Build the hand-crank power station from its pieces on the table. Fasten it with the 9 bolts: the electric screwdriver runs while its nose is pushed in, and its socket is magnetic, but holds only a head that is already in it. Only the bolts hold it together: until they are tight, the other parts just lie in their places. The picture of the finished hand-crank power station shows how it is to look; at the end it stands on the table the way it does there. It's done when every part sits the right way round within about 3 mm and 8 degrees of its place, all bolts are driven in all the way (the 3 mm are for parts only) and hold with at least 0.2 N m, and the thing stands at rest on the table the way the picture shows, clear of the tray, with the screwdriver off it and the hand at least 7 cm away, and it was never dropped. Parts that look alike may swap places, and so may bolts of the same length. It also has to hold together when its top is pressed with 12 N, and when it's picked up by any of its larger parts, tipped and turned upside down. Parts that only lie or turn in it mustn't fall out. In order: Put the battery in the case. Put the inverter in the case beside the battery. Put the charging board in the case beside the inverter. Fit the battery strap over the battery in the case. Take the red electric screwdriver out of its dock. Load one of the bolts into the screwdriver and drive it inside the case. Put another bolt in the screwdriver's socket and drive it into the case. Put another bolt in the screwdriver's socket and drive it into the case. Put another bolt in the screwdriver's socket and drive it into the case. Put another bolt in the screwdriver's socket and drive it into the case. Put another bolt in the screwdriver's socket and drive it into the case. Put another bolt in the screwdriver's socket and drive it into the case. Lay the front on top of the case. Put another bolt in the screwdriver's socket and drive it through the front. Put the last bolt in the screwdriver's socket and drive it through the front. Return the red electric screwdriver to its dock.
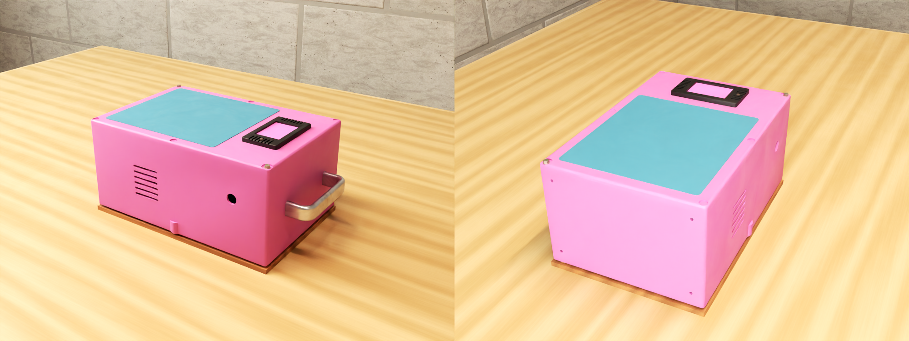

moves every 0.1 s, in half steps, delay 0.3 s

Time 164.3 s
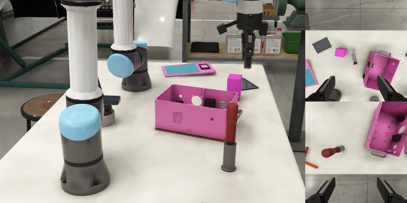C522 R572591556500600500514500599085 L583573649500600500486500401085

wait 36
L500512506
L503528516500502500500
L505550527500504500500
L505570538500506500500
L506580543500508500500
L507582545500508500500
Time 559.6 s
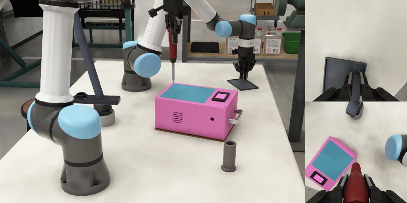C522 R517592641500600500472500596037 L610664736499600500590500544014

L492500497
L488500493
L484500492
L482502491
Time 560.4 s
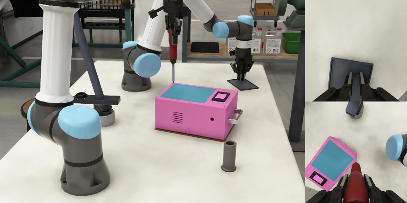C522 R517593641500600500471500596037 L606665734500600500590500544014

L500486504
L499478508
L497476514
L496480518
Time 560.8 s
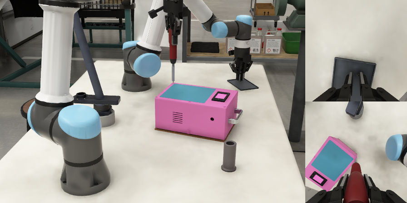C522 R517593641500600500471500596037 L605663734500600500590500544014

L497486514
hold
hold
hold
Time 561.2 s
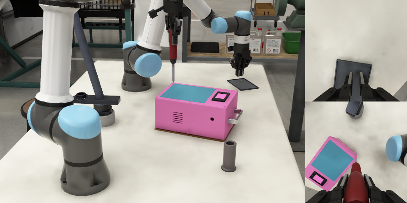C522 R517593641500600500472500596037 L604659737500600500590500544014

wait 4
L500500500500500500496
L500500500500508500500
L502498501501520498500
L504498501501528498500
L504496500500534500500
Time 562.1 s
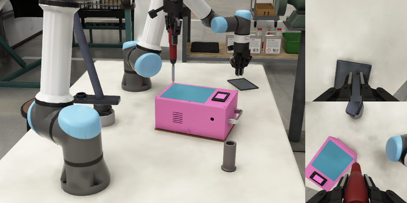C522 R517593641500600500471500596037 L604659737500600500590500543010

L504496500500536500500
L504496500500536500500
L504496500500538500500
L504496501500536500500
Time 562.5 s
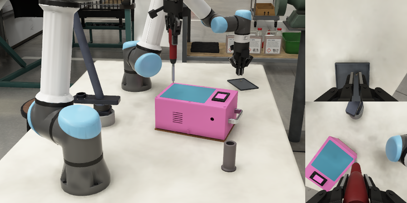C522 R517593641500600500471500596037 L605658737500600500598500522009

L504496501500536500500
L504496500500538500500
L505496498500536500500
L504496500500536500500
